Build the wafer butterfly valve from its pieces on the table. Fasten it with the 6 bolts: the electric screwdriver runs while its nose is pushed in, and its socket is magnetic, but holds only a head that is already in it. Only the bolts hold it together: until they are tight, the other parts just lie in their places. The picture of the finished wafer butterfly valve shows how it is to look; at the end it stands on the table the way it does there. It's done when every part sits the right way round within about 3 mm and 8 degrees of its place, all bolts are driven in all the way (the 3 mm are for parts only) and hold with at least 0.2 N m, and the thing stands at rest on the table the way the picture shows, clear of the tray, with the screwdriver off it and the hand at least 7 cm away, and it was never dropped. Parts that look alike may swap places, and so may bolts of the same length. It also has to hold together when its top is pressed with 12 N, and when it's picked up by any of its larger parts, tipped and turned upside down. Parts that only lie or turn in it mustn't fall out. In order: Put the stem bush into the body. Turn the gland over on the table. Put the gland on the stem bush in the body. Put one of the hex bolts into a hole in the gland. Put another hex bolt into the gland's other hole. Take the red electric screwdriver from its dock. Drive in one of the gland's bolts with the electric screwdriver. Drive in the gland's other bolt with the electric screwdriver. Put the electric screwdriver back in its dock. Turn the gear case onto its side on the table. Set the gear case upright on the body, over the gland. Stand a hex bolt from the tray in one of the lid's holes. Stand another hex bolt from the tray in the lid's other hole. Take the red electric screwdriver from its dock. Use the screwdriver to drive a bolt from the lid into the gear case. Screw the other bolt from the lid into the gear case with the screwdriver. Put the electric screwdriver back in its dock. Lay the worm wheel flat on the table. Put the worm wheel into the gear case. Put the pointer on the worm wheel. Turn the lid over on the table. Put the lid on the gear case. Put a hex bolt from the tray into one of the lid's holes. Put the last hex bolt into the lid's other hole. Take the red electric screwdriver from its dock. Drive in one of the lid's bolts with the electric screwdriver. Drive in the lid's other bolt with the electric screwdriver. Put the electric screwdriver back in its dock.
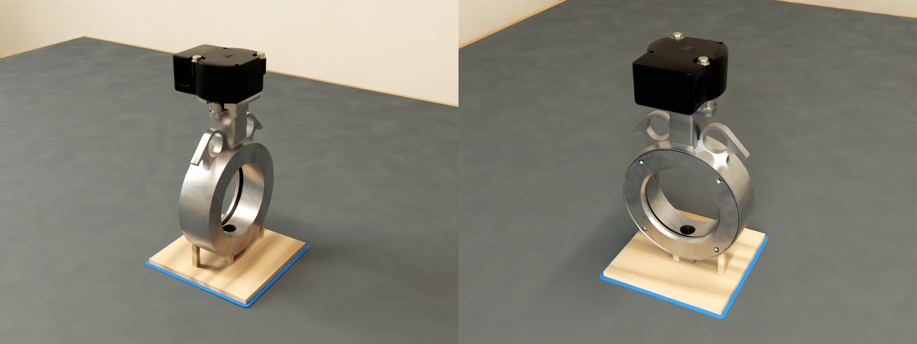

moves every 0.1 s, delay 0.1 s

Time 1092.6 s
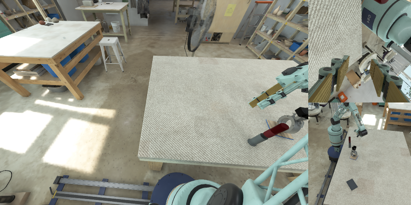C550 R630605338424554464481428433049e631479309 E512550

R506506497492499483500
R506505496493499482505
R506506496493500482500
R506505495494500481505
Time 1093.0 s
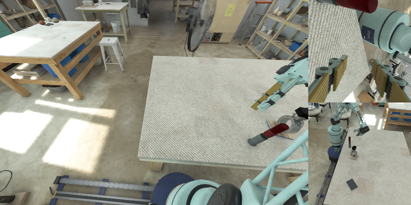C550 R632608336439566456463427442058e623474309 E512550

R506506496496500481500
R505506496497501481505
R506506495498501481500
R506507495499501481505
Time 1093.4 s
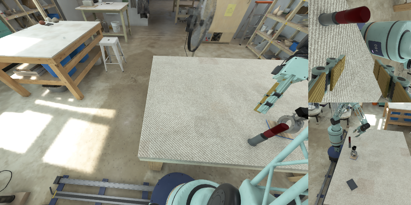C550 R635611335458576451443435449067e613469308 E512550

R506507494500502481500
R506507495501502480505
R506507494502502480500
R506508494504503481506
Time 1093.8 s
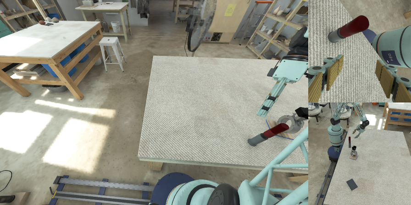C550 R637614332475583451428450452076e604463304 E512550

R507508494505503482500
R507507493506502482505
R507508493507502482500
R509511490508503484505
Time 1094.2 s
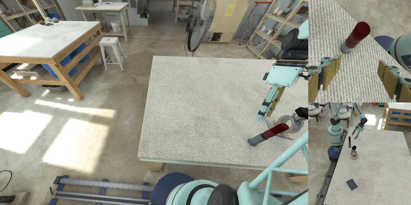C550 R640617330497589455415474454086e595457298 E512550

R512515489508503487500
R512514488506501491500
R507511490
R503507494
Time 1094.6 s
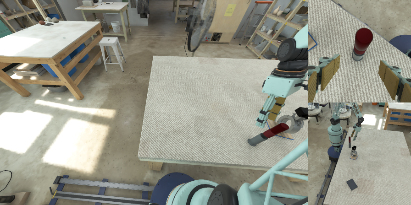C550 R645624325516592465410499457090e591453293 E512550

R502503498
hold
hold
hold
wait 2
